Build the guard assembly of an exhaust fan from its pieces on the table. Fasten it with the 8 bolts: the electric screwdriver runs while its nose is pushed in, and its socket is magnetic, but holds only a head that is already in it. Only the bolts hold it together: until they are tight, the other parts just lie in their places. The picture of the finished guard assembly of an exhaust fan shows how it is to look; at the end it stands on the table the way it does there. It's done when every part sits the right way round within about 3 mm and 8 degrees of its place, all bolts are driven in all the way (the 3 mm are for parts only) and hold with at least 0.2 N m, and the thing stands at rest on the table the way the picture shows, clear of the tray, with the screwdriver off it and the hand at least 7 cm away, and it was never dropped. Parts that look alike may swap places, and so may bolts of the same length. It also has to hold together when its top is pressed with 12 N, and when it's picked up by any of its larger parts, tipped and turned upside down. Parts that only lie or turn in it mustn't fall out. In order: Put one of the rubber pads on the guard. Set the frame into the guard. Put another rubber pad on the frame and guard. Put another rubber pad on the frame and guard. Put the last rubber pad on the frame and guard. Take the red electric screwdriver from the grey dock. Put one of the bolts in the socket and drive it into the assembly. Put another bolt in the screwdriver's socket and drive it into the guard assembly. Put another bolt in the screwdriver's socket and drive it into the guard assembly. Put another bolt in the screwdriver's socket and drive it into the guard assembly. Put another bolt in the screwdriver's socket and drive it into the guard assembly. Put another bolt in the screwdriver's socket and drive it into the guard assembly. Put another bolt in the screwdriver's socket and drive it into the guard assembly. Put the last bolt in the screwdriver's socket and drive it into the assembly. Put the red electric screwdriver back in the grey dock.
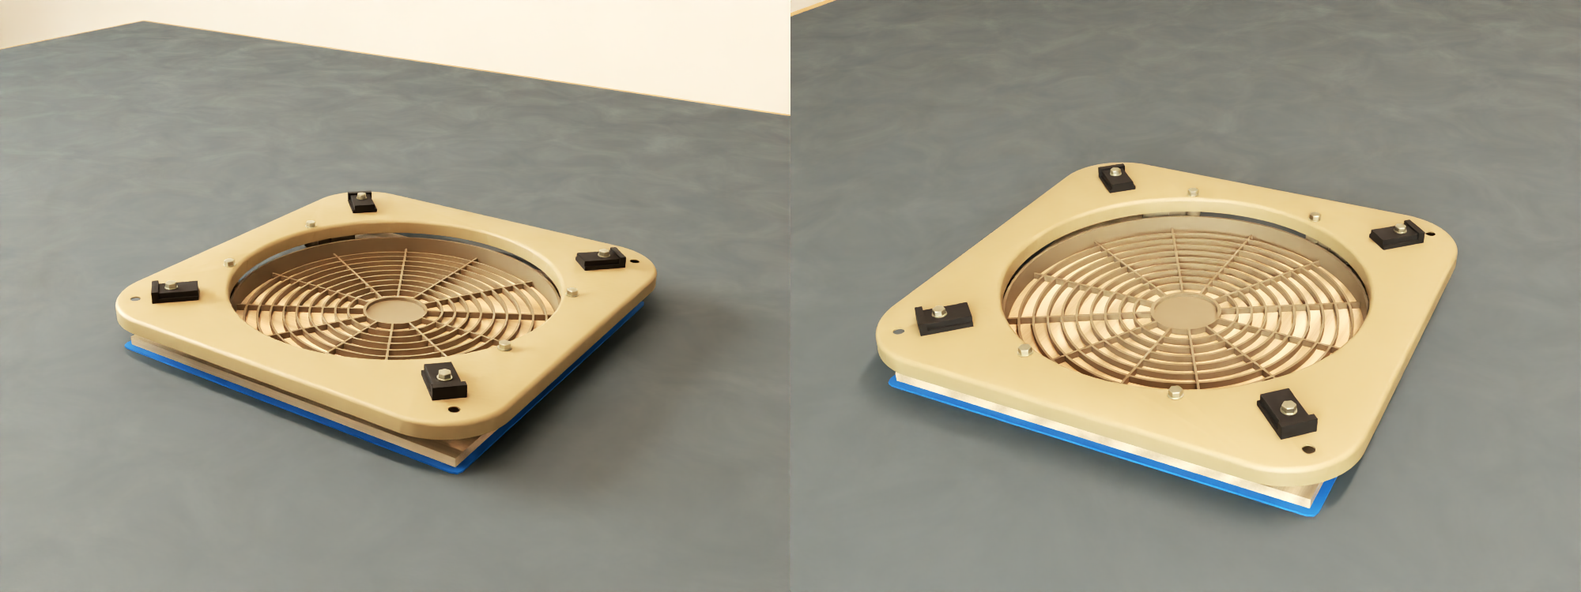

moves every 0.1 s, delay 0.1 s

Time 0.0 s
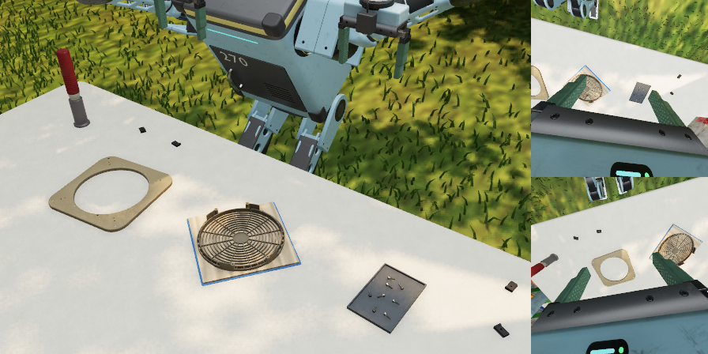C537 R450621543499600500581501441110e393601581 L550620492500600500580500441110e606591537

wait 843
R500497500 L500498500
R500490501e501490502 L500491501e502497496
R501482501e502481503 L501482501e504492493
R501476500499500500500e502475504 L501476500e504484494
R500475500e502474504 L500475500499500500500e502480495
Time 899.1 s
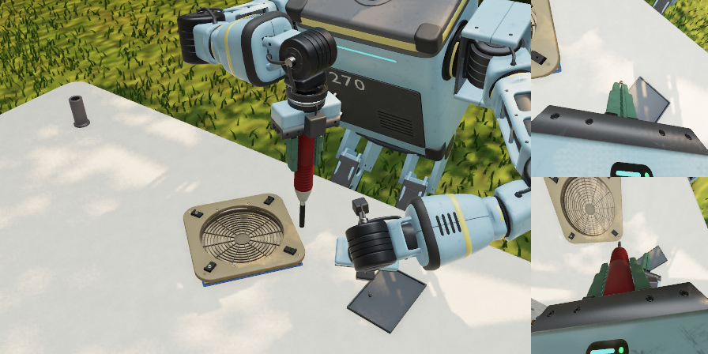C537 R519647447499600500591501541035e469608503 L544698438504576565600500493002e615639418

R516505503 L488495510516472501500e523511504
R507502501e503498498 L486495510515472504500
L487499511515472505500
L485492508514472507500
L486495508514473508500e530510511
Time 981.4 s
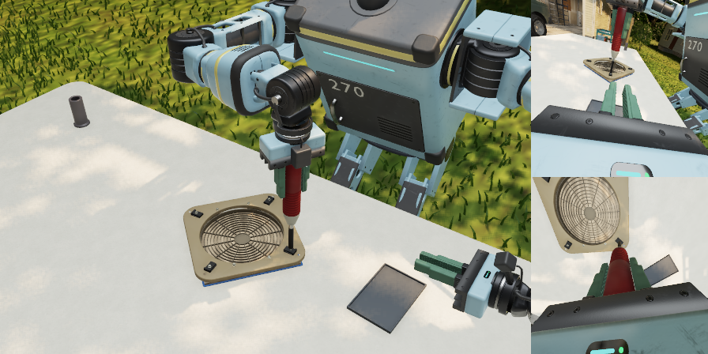C537 R510664449499600500591500541035e461618507 L565677416420509559559500581013e657629427

hold
hold
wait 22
R500501500e500497501
R500504500 Le501501501
R500505500
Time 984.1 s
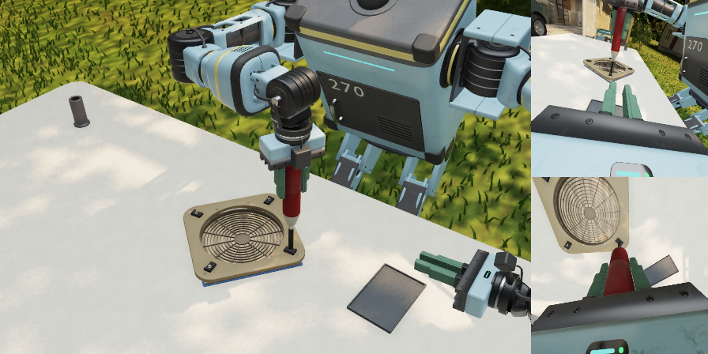C537 R510664449499600500591501541035e461618508 L565677416420509559559501581013e656629427

R500505500
hold
hold
hold
hold
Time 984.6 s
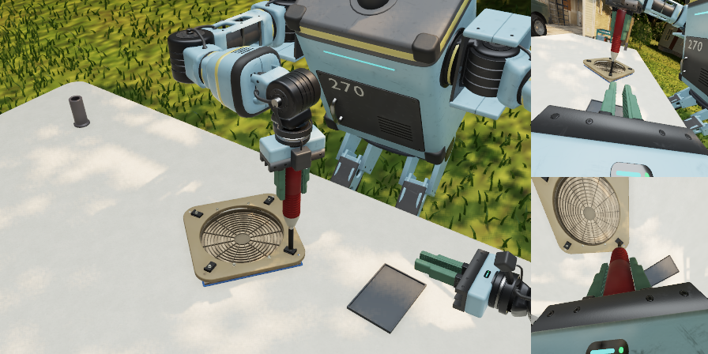C537 R510665449499600500591500541035e461618507 L565677416420509559559500581013e657630427

hold
hold
R500504500
hold
hold
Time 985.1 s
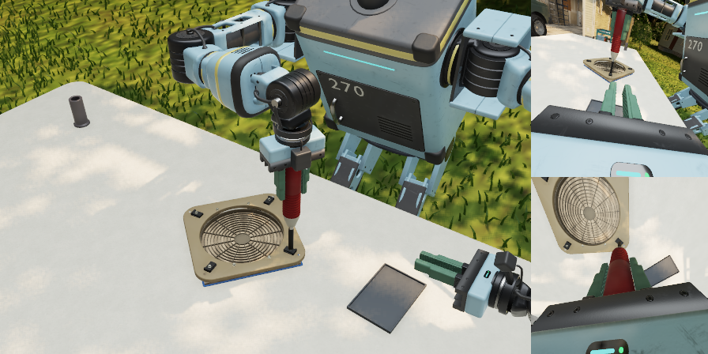C537 R510665449499600500591501541035e461618507 L565677416420509559559500581013e657630427

hold
hold
hold
hold
R500504500
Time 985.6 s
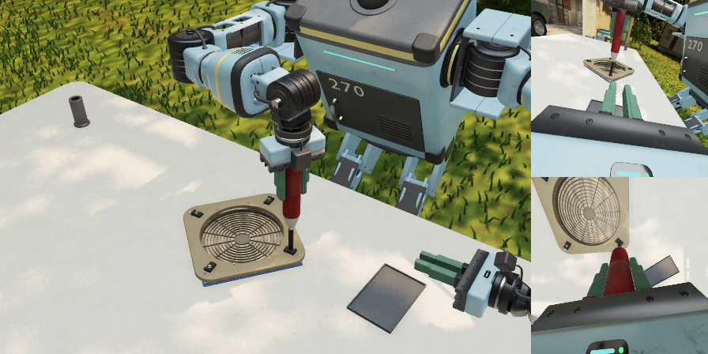C537 R510665449499600500591501541035e461618507 L565677416420509559559500581013e657630427

hold
hold
hold
hold
R500504500
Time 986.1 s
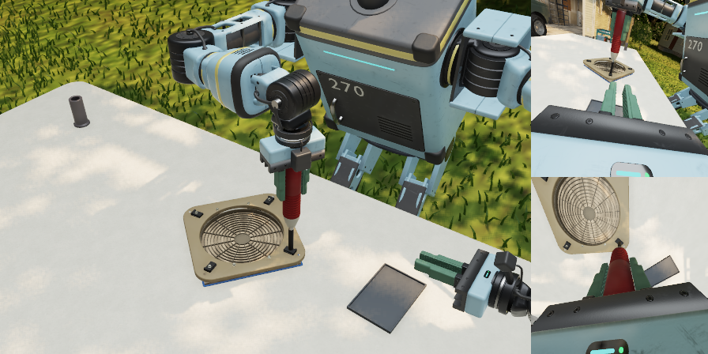C537 R510665449499600500591501541035e461619507 L565677416420509559559500581013e657630427

hold
R500504500
R500504499
hold
R500504500
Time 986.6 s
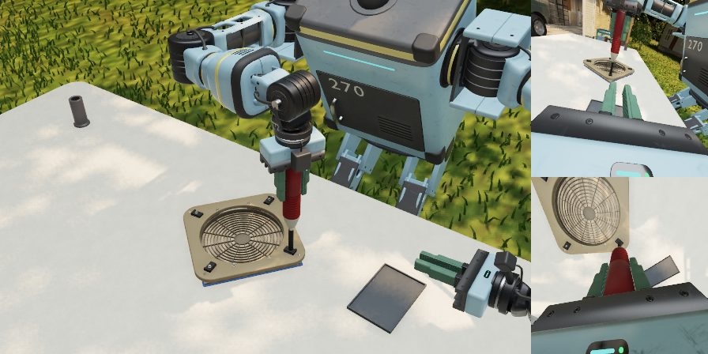C537 R510666449499600501591500541035e461619507 L565677416420509559559500581013e657630427

hold
R500504500
hold
hold
hold
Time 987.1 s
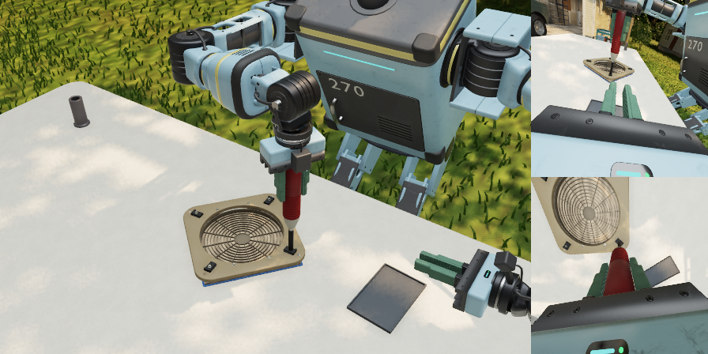C537 R510666449499600501591501541035e461619507 L565677416420509559559500581013e657630427

hold
hold
hold
hold
hold
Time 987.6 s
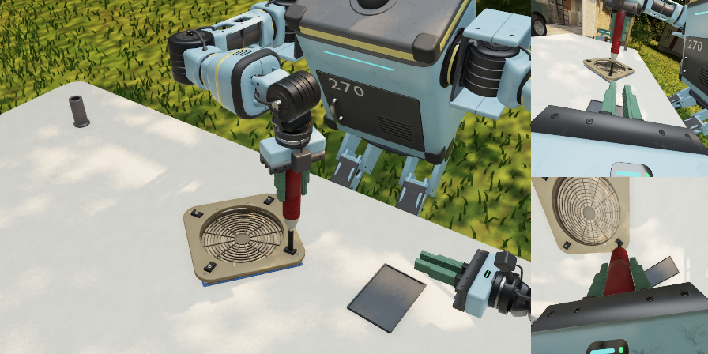C537 R510666449499600500591501542035e461619507 L565677416420509559559500581013e657630427

hold
R500503500
R500501500
R500498500
R500498500
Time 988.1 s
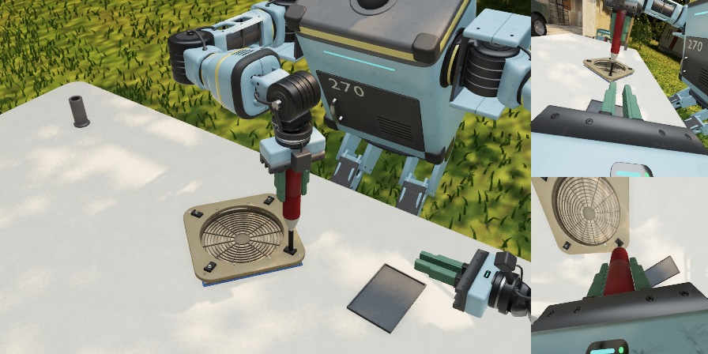C537 R510666449499600500591501541035e461619507 L565677416420509559559500581013e657630427

hold
hold
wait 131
R500497500
R499493500
R494488498
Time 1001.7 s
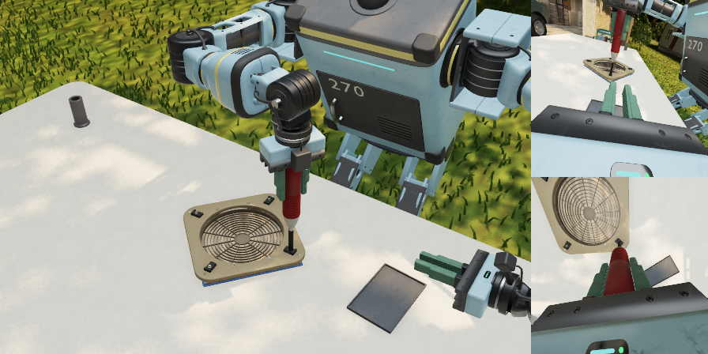C537 R509665449499600501591500541035e460618508 L565677416420509559559500581013e657630427

R488486496
R482492494
R478499492e494497505
R480504492
R486505494
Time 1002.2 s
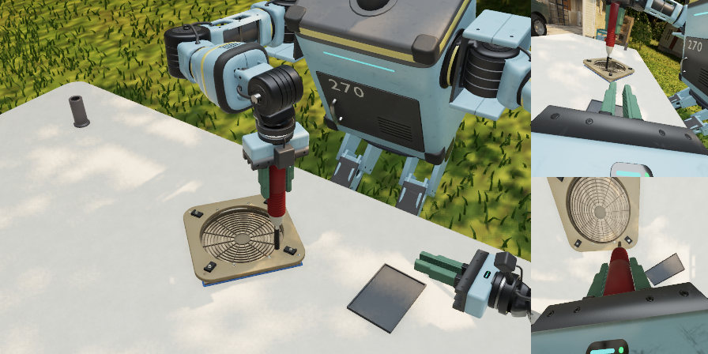C537 R500662446500600501591500541035e458617509 L565677416420509559559500581013e657630428

R493503497
hold
hold
hold
R500499500
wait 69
R500500500
R500504501
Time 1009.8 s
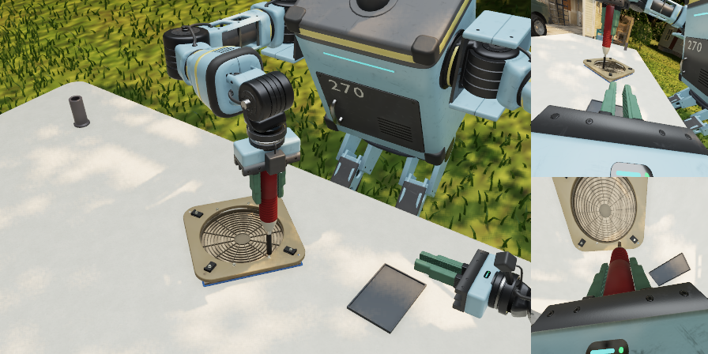C537 R498664445499600501591500541035e458618510 L565677416420509559559500581013e657630428

R500506501
R499505500
R500504500
R500506500
R500508500
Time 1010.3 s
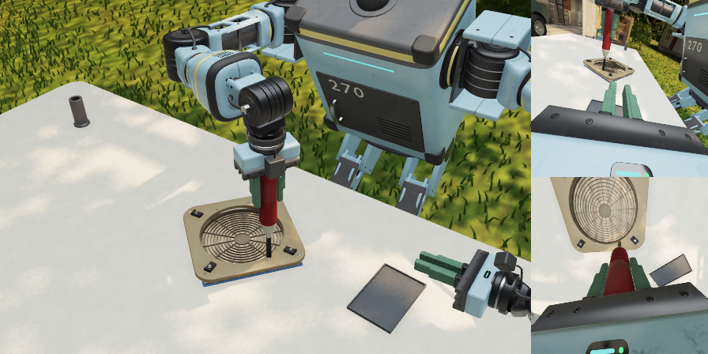C537 R498666445499600500591501541035e457619510 L565677416420509559559500581013e657630428

hold
hold
hold
R500501500
R500499500
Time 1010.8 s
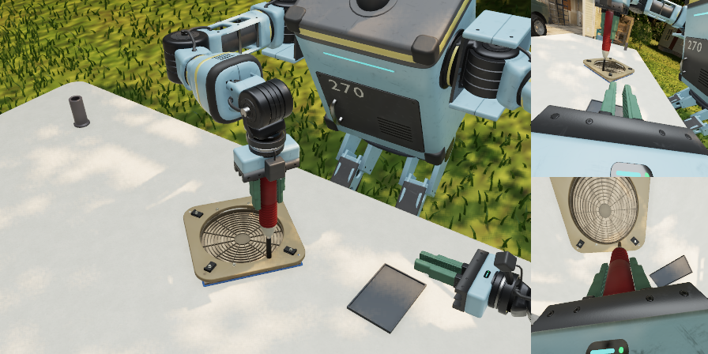C537 R498667445499600501591500541035e457620510 L565677416420509559559500581013e657630428

R500498500
L500500500
hold
hold
hold
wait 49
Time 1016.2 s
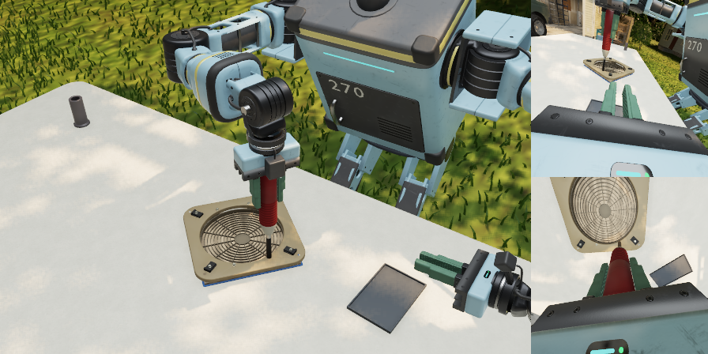C537 R498667445499600501591500541035e457619510 L565677416420509559559500581013e657630428

hold
hold
hold
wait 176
R500496499
R499490499
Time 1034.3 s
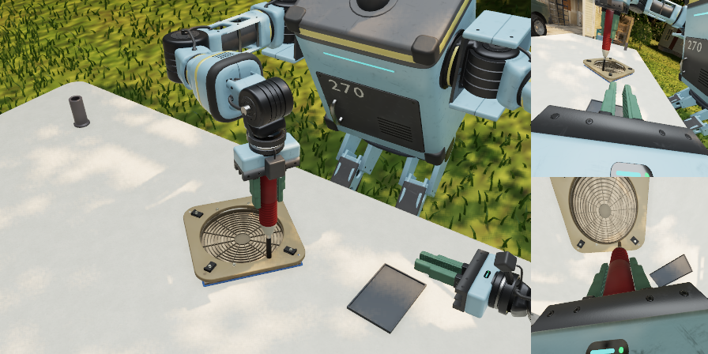C537 R498667445499600501591500541035e457619510 L565677416420509559559500581013e657630428

R492483497
R482481494
R471489491
R464499490
R468506492
